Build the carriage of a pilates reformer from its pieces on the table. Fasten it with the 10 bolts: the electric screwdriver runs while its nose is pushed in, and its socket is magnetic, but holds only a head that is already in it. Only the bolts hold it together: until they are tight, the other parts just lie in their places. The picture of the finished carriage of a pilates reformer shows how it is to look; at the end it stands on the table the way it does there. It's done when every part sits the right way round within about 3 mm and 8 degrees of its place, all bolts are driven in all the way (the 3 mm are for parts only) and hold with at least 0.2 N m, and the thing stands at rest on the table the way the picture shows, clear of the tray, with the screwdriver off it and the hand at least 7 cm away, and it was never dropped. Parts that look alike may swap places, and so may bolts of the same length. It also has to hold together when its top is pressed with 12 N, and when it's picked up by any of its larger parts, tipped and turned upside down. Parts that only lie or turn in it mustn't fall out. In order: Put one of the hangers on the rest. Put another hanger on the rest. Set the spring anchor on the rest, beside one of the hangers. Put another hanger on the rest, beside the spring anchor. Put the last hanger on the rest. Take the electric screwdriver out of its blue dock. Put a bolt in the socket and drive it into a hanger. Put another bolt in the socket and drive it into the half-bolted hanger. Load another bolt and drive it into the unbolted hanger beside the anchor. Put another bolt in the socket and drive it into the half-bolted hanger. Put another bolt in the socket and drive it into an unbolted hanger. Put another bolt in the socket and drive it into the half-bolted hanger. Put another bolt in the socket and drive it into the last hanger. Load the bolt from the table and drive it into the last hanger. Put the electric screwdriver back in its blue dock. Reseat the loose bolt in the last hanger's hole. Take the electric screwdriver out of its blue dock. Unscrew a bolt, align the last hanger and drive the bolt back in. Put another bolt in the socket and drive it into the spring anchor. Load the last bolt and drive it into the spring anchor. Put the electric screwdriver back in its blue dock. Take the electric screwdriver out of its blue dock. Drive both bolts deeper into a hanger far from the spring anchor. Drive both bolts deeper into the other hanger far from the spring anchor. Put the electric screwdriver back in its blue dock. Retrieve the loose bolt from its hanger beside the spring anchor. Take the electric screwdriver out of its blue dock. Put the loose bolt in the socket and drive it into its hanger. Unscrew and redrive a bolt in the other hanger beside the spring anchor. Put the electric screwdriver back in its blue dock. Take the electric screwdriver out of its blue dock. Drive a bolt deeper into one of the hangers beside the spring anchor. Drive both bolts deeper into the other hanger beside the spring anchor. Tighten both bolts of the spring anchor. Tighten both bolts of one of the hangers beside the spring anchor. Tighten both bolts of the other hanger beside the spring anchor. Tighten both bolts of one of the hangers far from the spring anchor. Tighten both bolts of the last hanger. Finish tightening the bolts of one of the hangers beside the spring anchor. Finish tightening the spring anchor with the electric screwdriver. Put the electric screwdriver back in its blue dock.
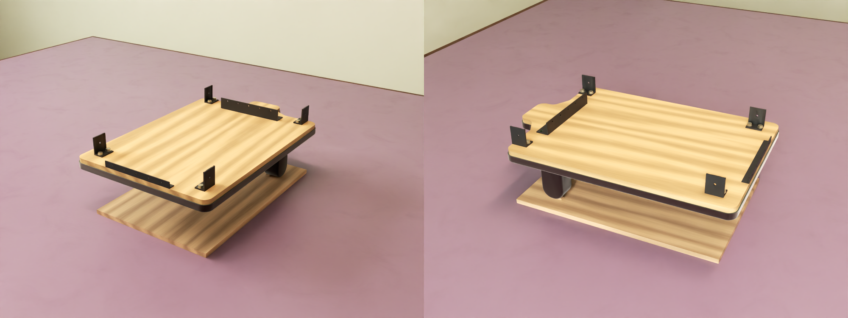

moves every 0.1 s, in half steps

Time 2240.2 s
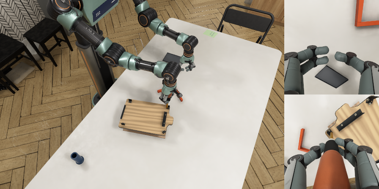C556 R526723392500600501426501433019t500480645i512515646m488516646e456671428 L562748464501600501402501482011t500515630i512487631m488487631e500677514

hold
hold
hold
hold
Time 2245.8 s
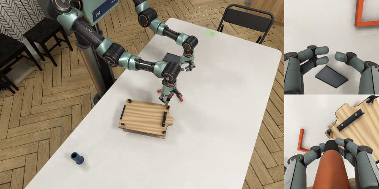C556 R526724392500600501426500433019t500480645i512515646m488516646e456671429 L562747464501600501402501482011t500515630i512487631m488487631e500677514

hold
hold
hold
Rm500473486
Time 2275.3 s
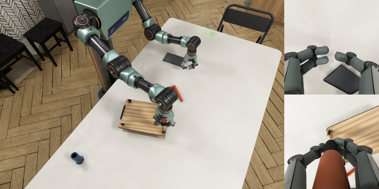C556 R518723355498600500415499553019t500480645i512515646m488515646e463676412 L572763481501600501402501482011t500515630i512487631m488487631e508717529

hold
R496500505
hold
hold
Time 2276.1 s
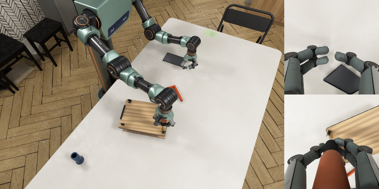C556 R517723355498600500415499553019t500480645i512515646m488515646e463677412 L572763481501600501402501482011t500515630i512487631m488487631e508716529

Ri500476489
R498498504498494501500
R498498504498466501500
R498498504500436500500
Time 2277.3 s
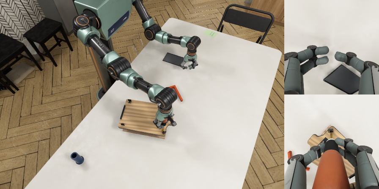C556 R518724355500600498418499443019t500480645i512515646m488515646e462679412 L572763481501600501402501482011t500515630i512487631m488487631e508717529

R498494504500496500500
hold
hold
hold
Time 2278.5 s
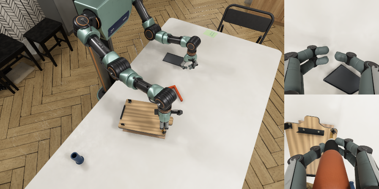C556 R518724355501600499507499400019t500480645i512515646m488515646e462679412 L572763481501600501402501482011t500515630i512487631m488487631e508717529

R496496505500410500500
R496496505500446500500
hold
hold
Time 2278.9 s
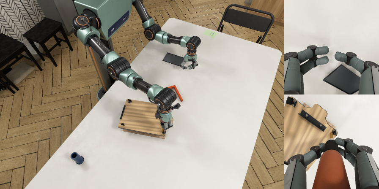C556 R517724355502600500547499412019t500480645i512515646m488516646e462679412 L572763481501600501402501482011t500515630i512487631m488487631e508717529

R498496504500500500500
hold
hold
hold
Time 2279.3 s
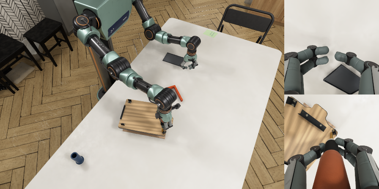C556 R518724355502600500547499412019t500480645i512515646m488516646e462679412 L572763481501600501402501482011t500515630i512487631m488487631e508717529

R496496505500478500500
R496496505500440500500
R496496505500412500500
R496496505500400500500
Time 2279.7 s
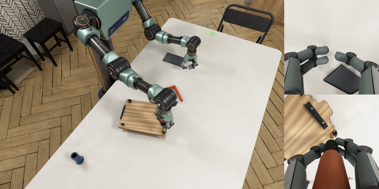C556 R517724355501600501575499434019t500480645i512515646m488516646e462679412 L572763481501600501402501482011t500515630i512487631m488487631e508717529

R496496505500400500500
R496496505500400500500
R496496505500398500500
R495496504500400500500
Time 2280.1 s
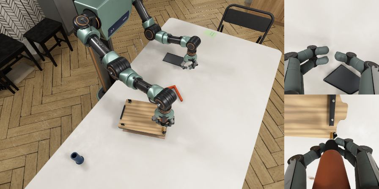C556 R517724356501600501600499498019t500480645i512515646m488516646e462678412 L572763481501600501402501482011t500515630i512487631m488487631e508717529

R495496504500420500500
R496496505500460500500
R496496505500488500500
hold
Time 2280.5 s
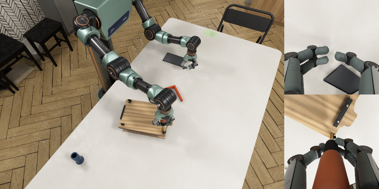C556 R517724355501600502594499534019t500480645i512515646m488516646e462678412 L572763481501600501402501482011t500515630i512487631m488487631e508717529

hold
R498496504501500502500
R498496504501472502500
R496496505500434500500
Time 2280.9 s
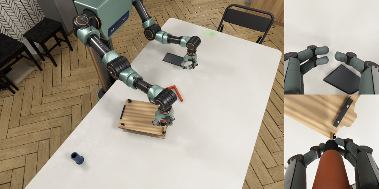C556 R517724355500600502592499540019t500480645i512515646m488516646e462677412 L572763481501600501402501482011t500515630i512487631m488487631e508717529

R496496505500406500500
R496496505500400500500
R496496505500400500500
R496496505500398500500
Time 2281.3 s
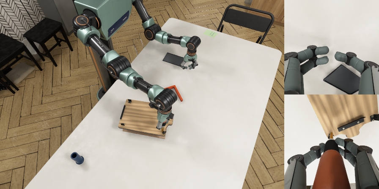C556 R517724355499600502546498589019t500480645i512515646m488516646e463677412 L572763481501600501402501482011t500515630i512487631m488487631e508717529

R496496505500400500500m500474487
R498496504500402500500
R496496505498428501500
R498496507498466501500
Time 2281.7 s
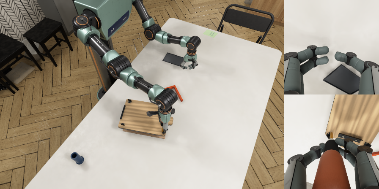C556 R517724355498600501483498599019t500480645i512515646m488516646e463676412 L572763481501600501402501482011t500515630i512487631m488487631e508717529

hold
hold
R496496505500500500500
hold
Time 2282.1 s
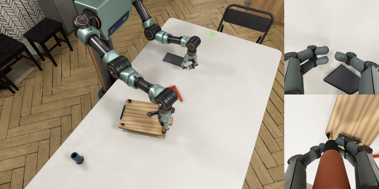C556 R517724355498600501480499598019t500480645i512515646m488516646e463677412 L572763481501600501402501482011t500515630i512487631m488487631e508717529

hold
hold
R496496505500498500500
R496496505500496500500
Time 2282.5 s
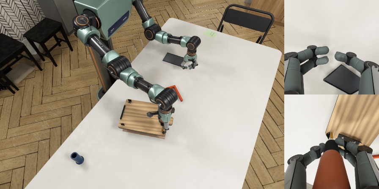C556 R517724355498600501478499598019t500480645i512515646m488516646e463677412 L572763481501600501402501482011t500515630i512487631m488487631e508717529

R496496505500496500500
R498496504500496500500
R498496504501494502500
hold
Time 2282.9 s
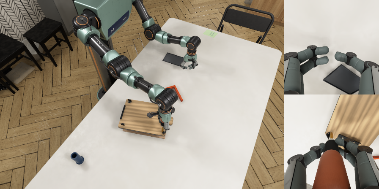C556 R517724355498600501475498597019t500480645i512515646m488515646e463676412 L572763481501600501402501482011t500515630i512487631m488487631e508717529

R496496505500496500500
R496496505500496500500
R496496505500496500500
R496496505
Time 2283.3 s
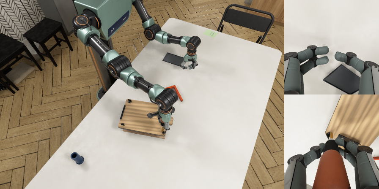C556 R517724355498600501473498596019t500480645i512515646m488516646e463676412 L572763481501600501402501482011t500515630i512487631m488487631e508717529

hold
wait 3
R496494505
R496492505500502500500
R496492505500508500500
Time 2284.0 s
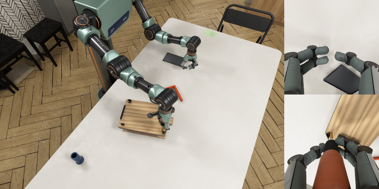C556 R517723355498600501473498596019t500480645i512515646m488516646e463676412 L572763481501600501402501482011t500515630i512487631m488487631e508717529

R496492505500512500500
R496492505500504500500
R496490505500496500500
R496490505500502500500
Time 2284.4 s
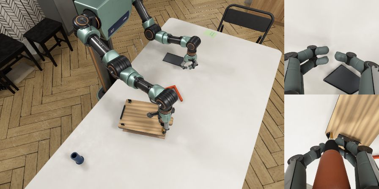C556 R517723355498600502476498597019t500480645i512515646m488516646e463676412 L572763481501600501402501482011t500515630i512487631m488487631e508717529

R496490505498510501500
R496490505498504501500
R498494507500494500500
R499494506500496500500
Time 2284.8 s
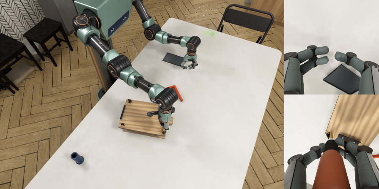C556 R517722355497600501478498597019t500480645i512515646m488516646e463675412 L572763481501600501402501482011t500515630i512487631m488487631e508717529

R498496504500502500500
R496494505
R495494506499500498500
R498494507499498498500
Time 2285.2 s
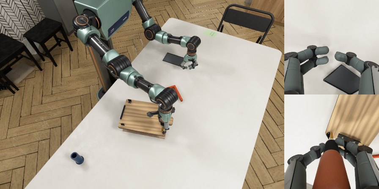C556 R517722355498600501478498598019t500480645i512515646m488516646e463676412 L572763481501600501402501482011t500515630i512487631m488487631e508717529

hold
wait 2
R496494505
hold
hold
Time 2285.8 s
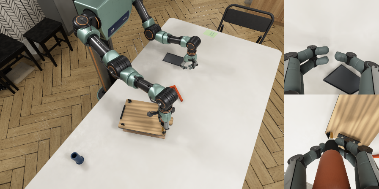C556 R517722355498600501478499597019t500480645i512515646m488516646e463676412 L572763481501600501402501482011t500515630i512487631m488487631e508717529

hold
R496494505
R496492505
R496490505
R498490504
hold
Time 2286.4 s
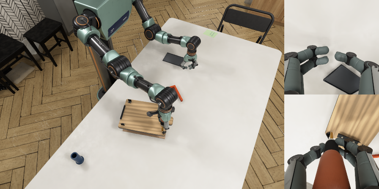C556 R517722355498600501478498597019t500480645i512515646m488516646e463676412 L572763481501600501402501482011t500515630i512487631m488487631e508717529

hold
hold
hold
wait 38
R496494505500510500500
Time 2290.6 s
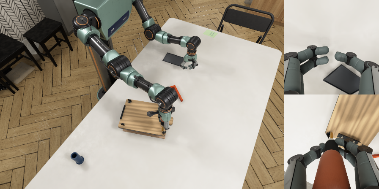C556 R517721355498600501478499598019t500480645i512515646m488516646e463676412 L572763481501600501402501482011t500515630i512487631m488487631e508717529

R496496505500548500500
R496496505500586500500
R496496505500608500500
R498494504500612500500
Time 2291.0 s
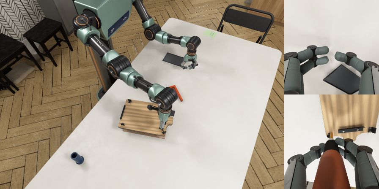C556 R517722355499600502537498593019t500480645i512515646m488516646e463676412 L572763481501600501402501482011t500515630i512487631m488487631e508717529

R498494504500610500500
R496494505500610500500
R496496505500612500500
R496496505500612500500
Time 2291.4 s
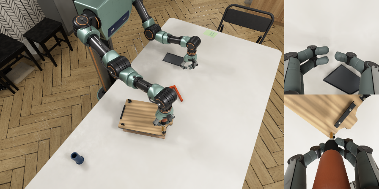C556 R517722355500600503591499541019t500480645i512515646m488516646e463676412 L572763481501600501402501482011t500515630i512487631m488487631e508717529

R498494504500610500500
R496494505500612500500
R498494504500612500500
R498496504500610500500
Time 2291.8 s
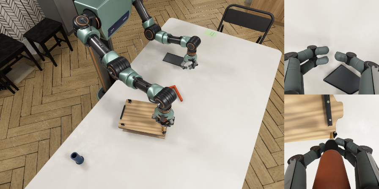C556 R517722355502600502593499464019t500480645i512515646m488516646e462678412 L572763481501600501402501482011t500515630i512487631m488487631e508717529

R498494504500612500500
R498494507500612500500
R498494504500612500500
R498496504500612500500
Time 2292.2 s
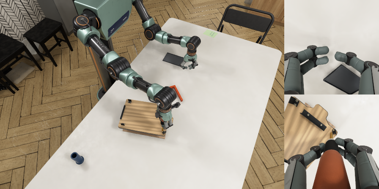C556 R517721355502600500541499409019t500480645i512515646m488516646e462678412 L572763481501600501402501482011t500515630i512487631m488487631e508717529

R498496504498612501500
R496494505498614501500
R498494504500610500500
R498496504500610500500
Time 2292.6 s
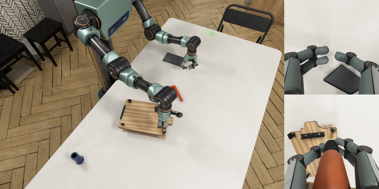C556 R518721355501600499463499407019t500480645i512515646m488516646e462678412 L572763481501600501402501482011t500515630i512487631m488487631e508717529

R497496502500612500500
R498494504500610500500
R498494504499612498500
R498494504497610500500
